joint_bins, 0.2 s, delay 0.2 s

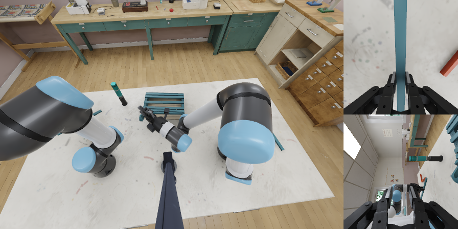R joints 64 23 132 245 110 90, 255 108 301, 71 70 0, 1 0 -100, 36. L joints -49 -9 138 128 90 -108, 377 582 91, -2 -2 -100, 86 52 -2, 18. Camera -94 -8 847, 49 -6 -87, -11 -99 0

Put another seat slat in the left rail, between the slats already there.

127 130 124 126 127 128 107 142 130 114 95 125 189 1
